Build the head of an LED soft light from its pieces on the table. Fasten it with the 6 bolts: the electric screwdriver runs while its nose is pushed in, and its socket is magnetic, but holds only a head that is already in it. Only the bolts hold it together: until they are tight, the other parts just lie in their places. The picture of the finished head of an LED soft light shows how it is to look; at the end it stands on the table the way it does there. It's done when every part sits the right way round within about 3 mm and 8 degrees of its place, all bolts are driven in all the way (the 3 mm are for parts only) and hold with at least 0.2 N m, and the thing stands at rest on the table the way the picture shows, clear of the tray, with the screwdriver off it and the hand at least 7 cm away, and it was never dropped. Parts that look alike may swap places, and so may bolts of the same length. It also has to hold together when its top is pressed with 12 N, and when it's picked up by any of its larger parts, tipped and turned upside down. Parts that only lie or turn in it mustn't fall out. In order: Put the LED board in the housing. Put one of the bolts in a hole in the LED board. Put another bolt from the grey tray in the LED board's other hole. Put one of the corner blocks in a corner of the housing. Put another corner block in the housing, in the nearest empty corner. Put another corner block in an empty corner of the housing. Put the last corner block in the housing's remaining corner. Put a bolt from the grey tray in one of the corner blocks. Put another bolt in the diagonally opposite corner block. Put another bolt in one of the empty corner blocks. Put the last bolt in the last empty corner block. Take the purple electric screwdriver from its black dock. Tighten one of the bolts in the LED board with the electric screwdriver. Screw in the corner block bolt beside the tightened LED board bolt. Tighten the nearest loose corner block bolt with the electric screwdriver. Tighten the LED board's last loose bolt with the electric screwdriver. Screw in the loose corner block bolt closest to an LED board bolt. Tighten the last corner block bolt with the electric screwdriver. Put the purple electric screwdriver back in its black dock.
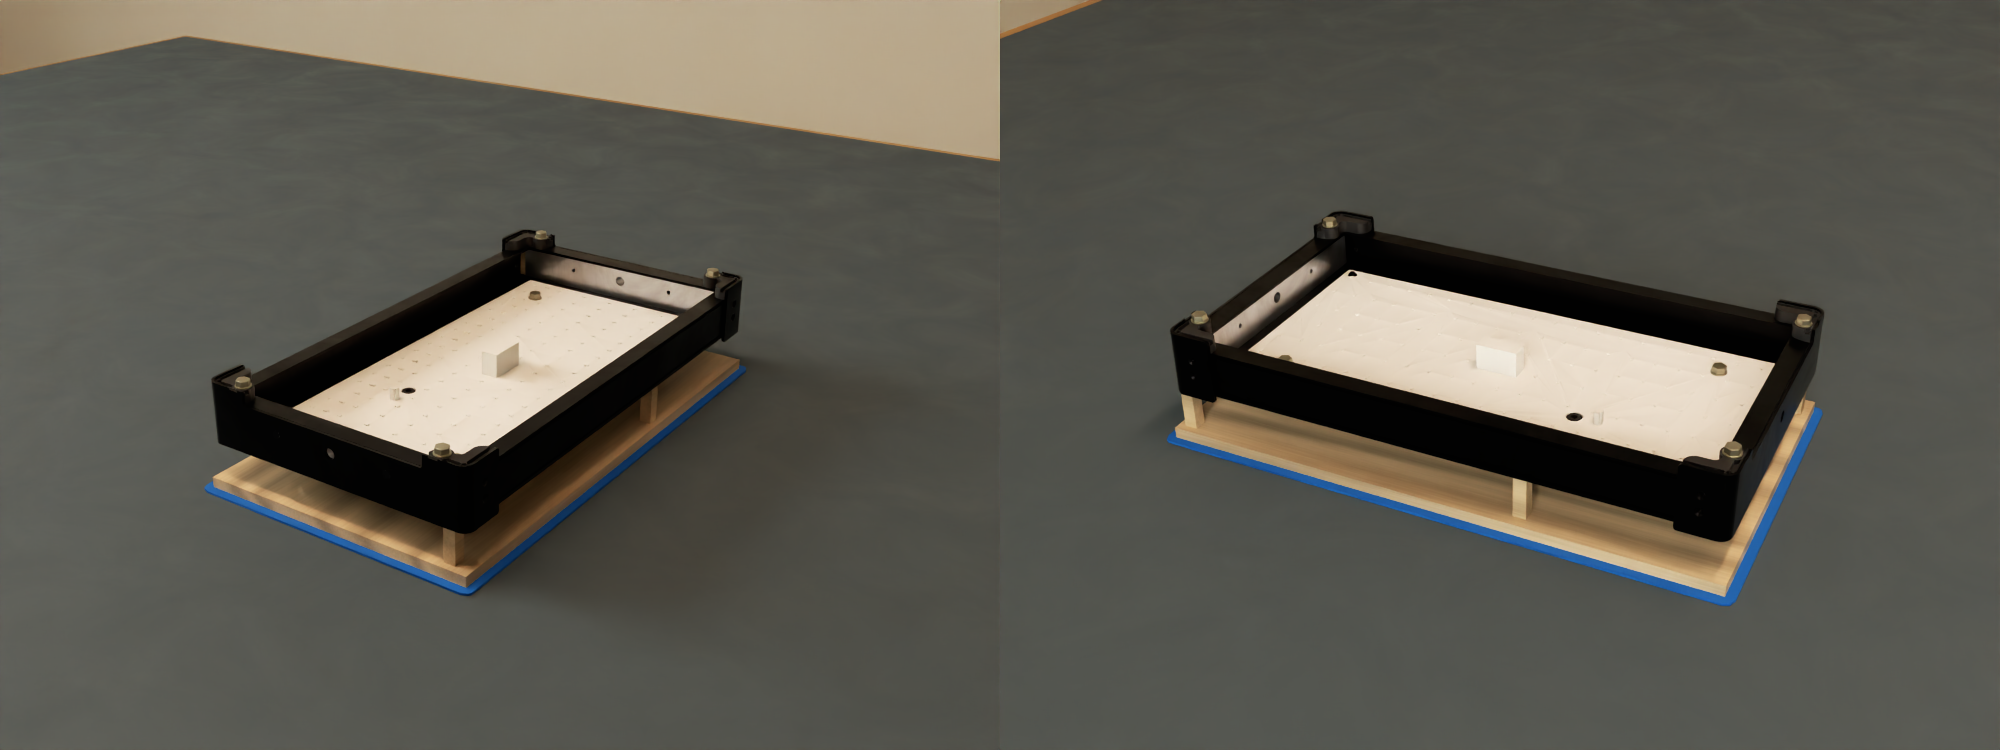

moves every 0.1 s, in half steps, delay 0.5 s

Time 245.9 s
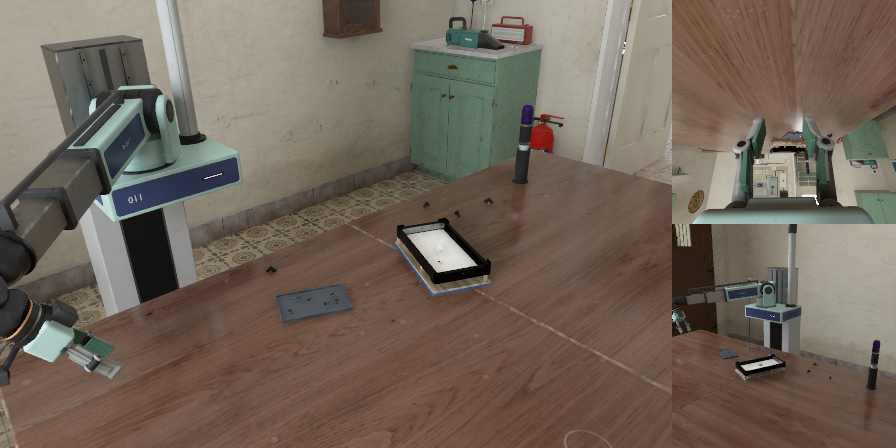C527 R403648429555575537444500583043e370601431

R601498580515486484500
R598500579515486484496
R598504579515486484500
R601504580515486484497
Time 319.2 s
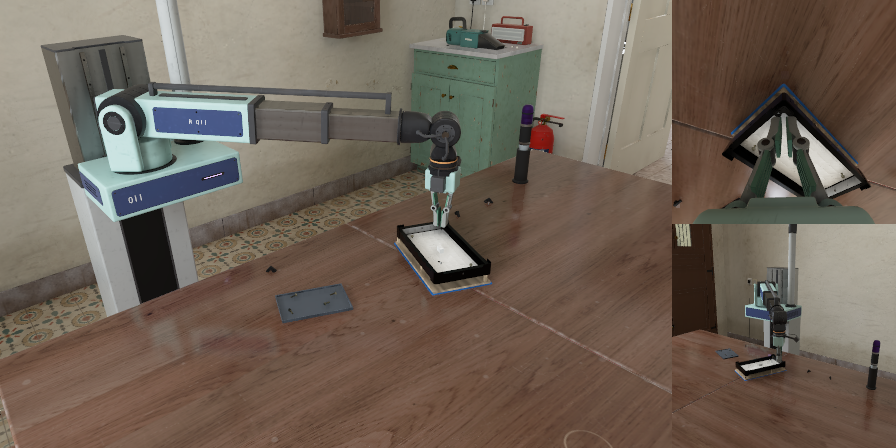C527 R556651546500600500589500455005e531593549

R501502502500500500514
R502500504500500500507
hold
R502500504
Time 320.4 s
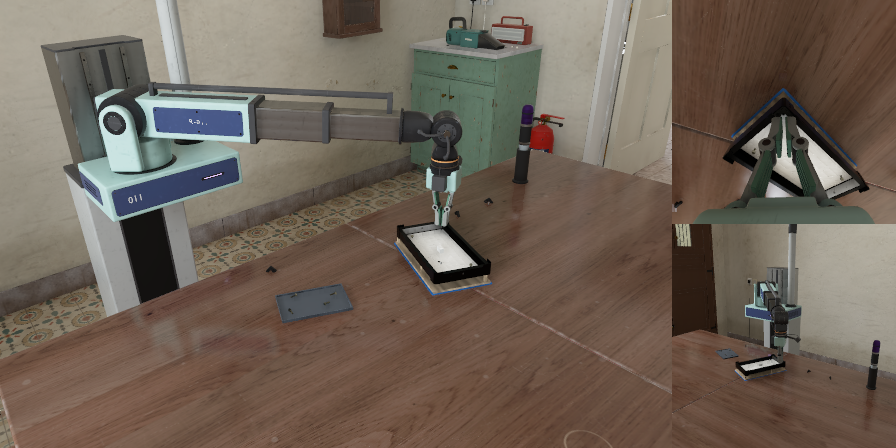C527 R556651547500600500589500455004e532593550

hold
hold
hold
hold
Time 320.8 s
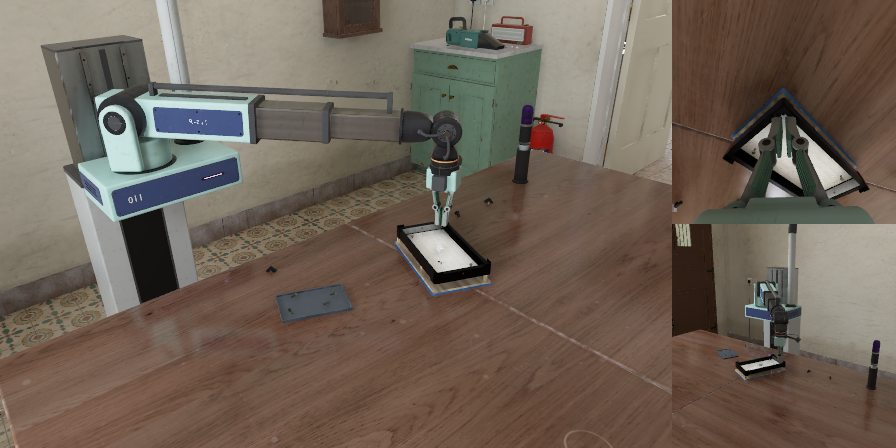C527 R556651547500600500589500455004e532593550

hold
hold
hold
hold
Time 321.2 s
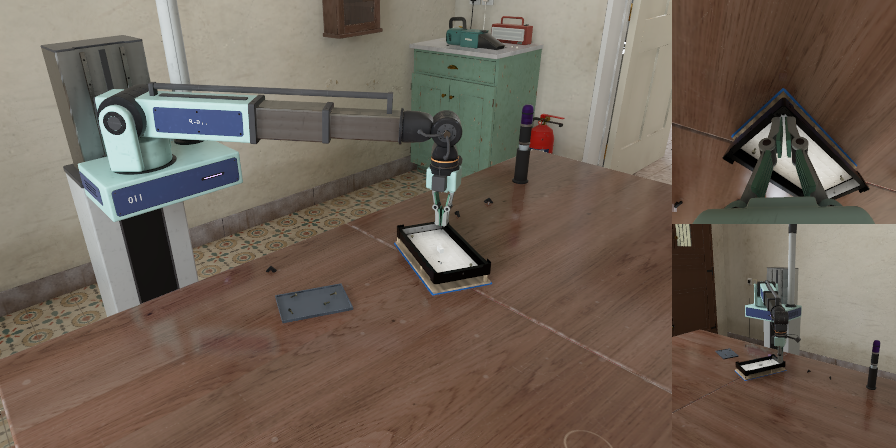C527 R556651547500600500589500455004e532593550

hold
hold
hold
hold
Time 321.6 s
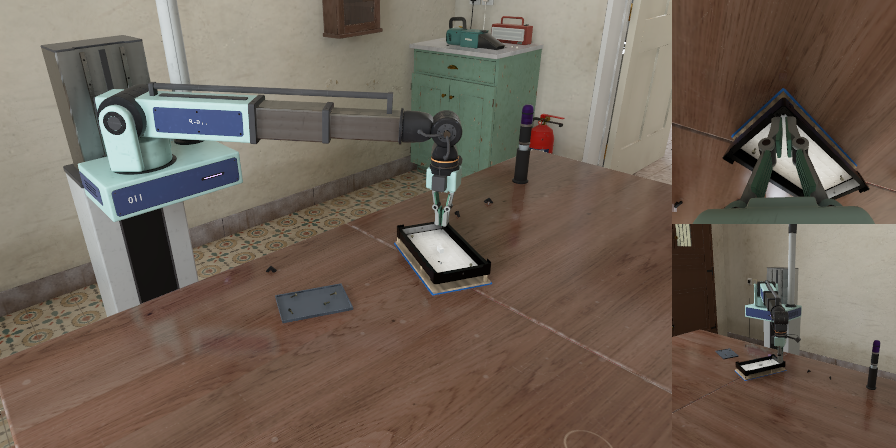C527 R556651547500600500589500455004e532593550

hold
hold
hold
hold
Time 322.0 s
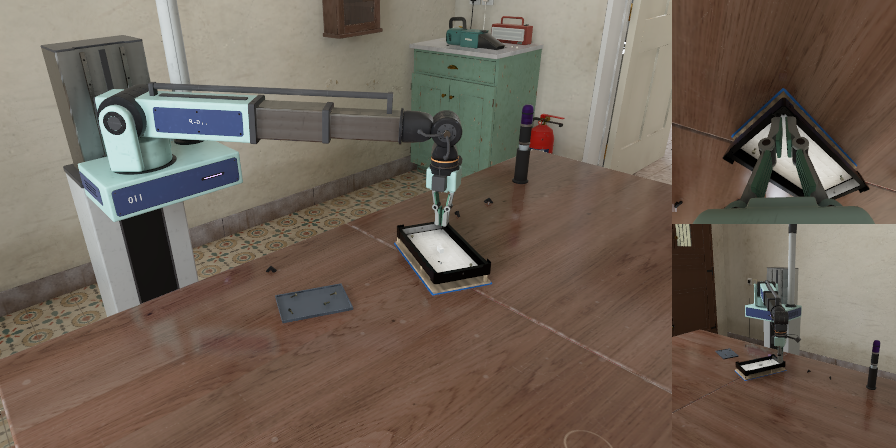C527 R556651547500600500589500455004e532593550

hold
hold
hold
hold
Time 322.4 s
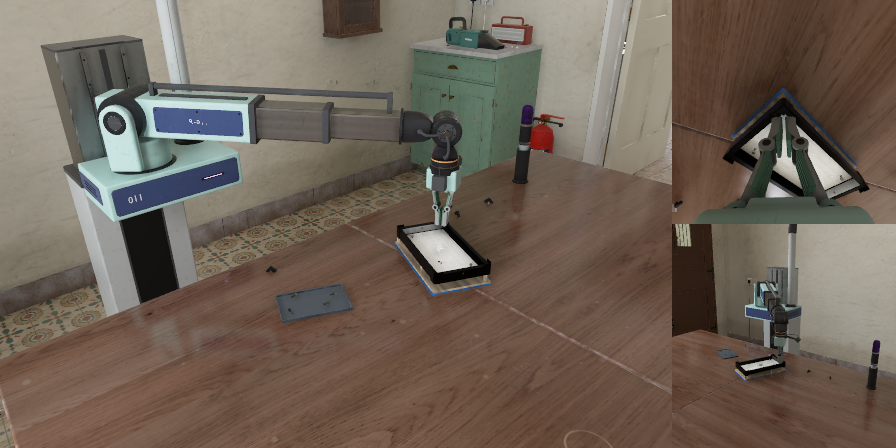C527 R556651547500600500589500455004e532593550

hold
hold
hold
hold
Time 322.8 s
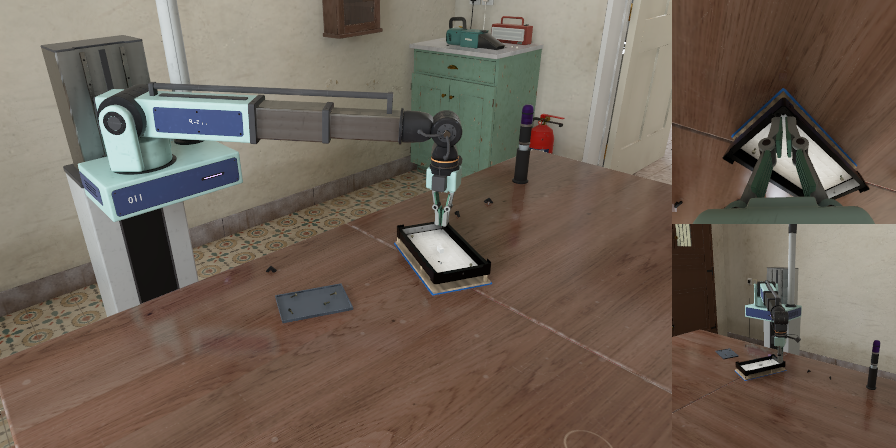C527 R556651547500600500589500455005e532593550

hold
hold
hold
hold
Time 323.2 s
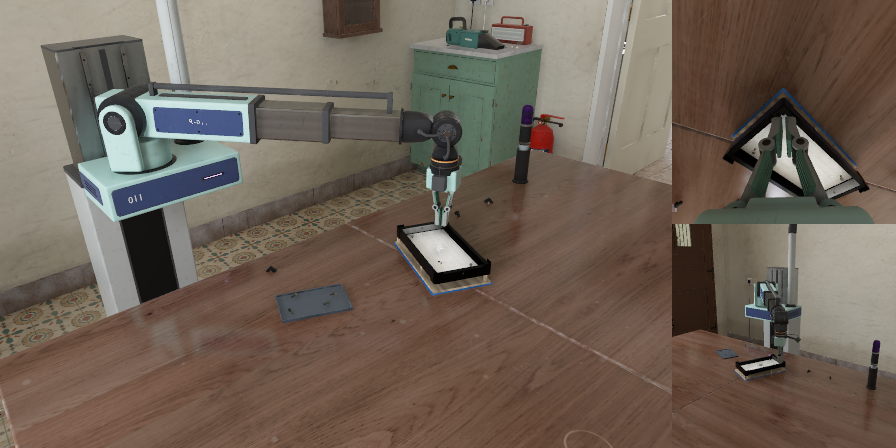C527 R556651547500600500589500455004e532593550

hold
hold
hold
hold
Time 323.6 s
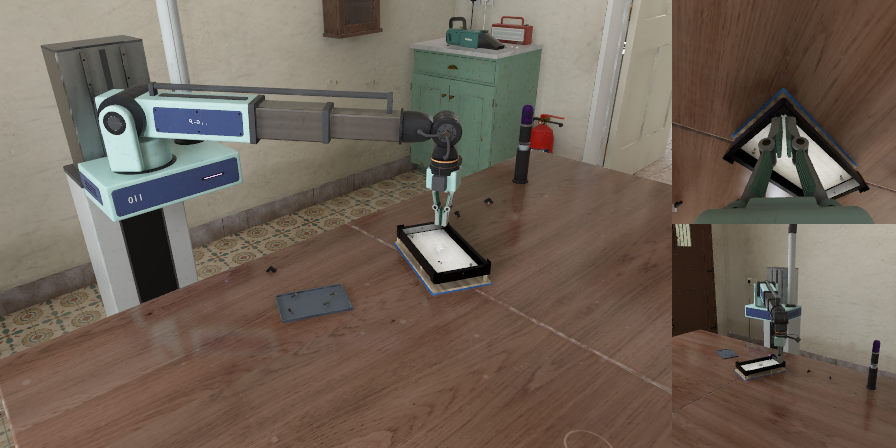C527 R556651547500600500589500455004e532593550

hold
hold
hold
hold
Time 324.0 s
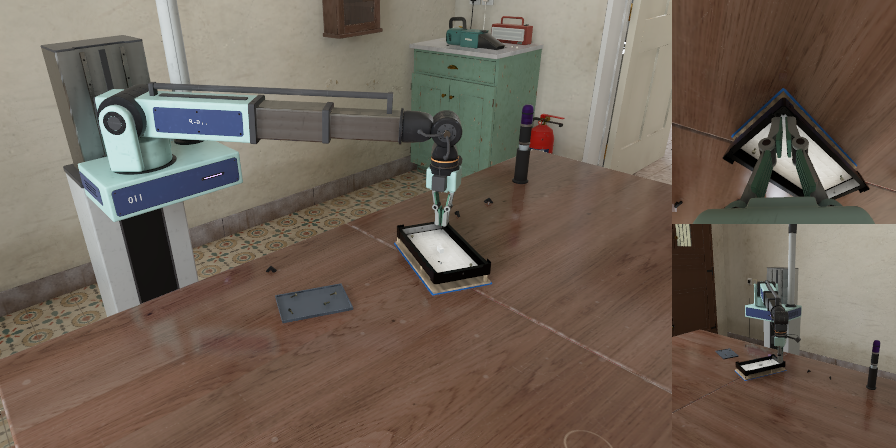C527 R556651547500600500589500455004e532593550

hold
hold
hold
hold
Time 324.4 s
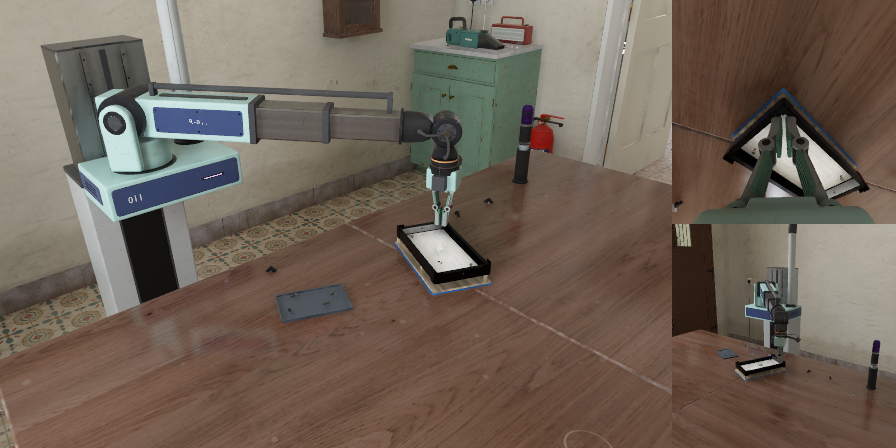C527 R556651547500600500589500455004e532593550

hold
R500500500500500500505
R499500498
hold
R498498496
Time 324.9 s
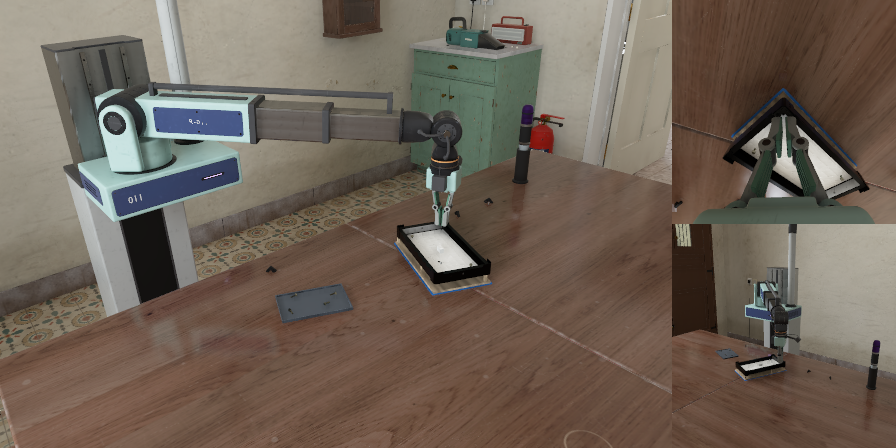C527 R556651547500600500589500455004e532593550

R497490495
R496476495
R506464508504498498506
R523462529505496497500
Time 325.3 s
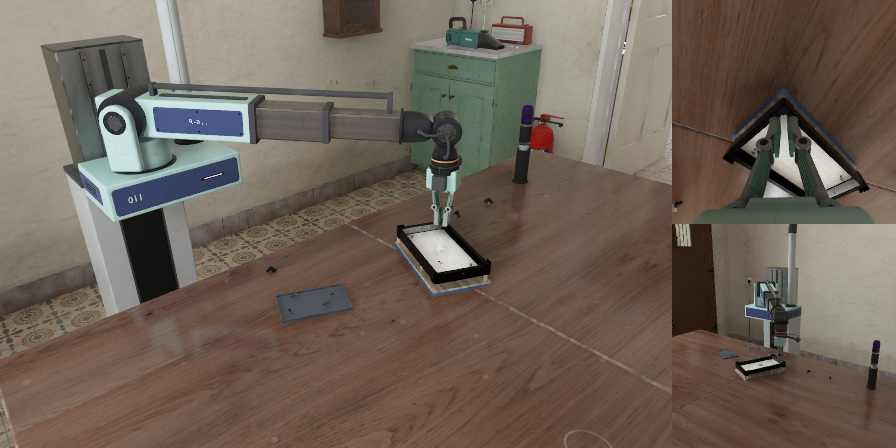C527 R556651547500600500589500455008e532593550

R546468553511494495514
R565480575514492493500
R577490590518490491508
R583498598520490490500
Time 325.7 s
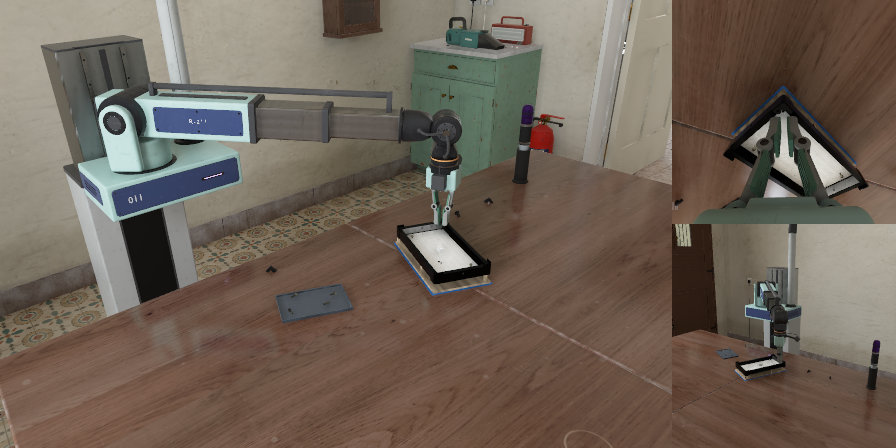C527 R556649546500600500589500455008e531590550

R583504598520490490500
R584506601521490492503
R582510600521490492500
R580518601521490492500
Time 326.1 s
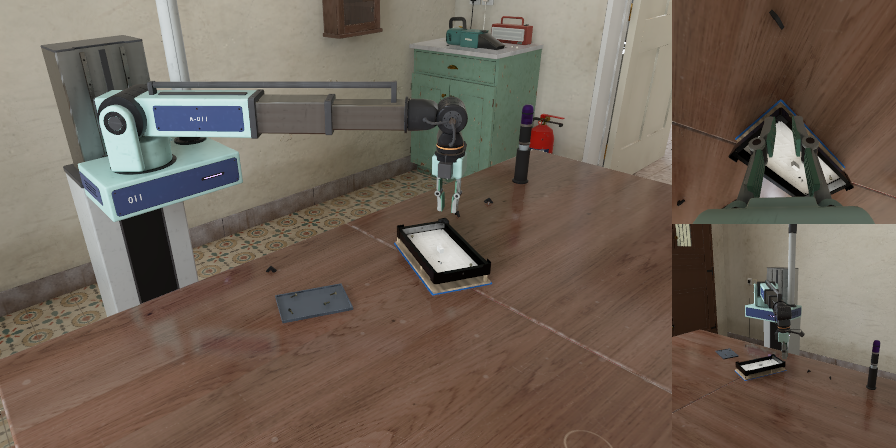C527 R564644556503600507591500458027e539586556

R577526596519490493500
R572530590519490493500
R567528579517490494500
R556524566515492495500
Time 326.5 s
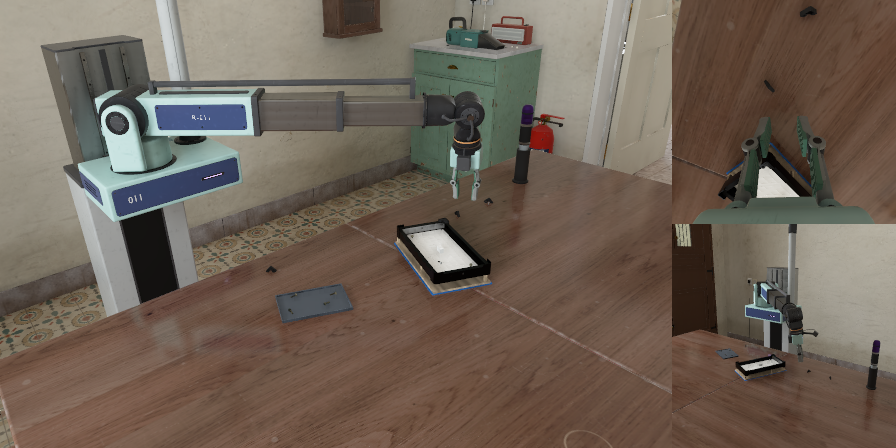C527 R579644573507598519593500464033e551588565

R541524549512494497500
R523530529
R508526512
R502516504
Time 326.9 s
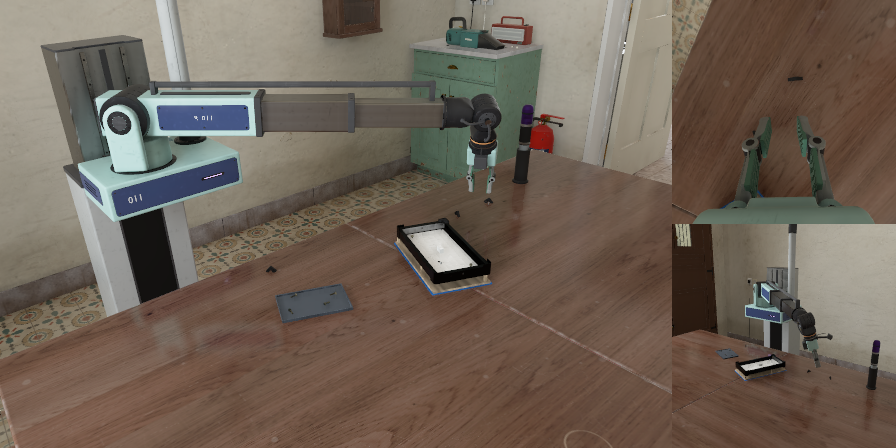C527 R592649590509595530595500470033e563594573

hold
hold
hold
hold
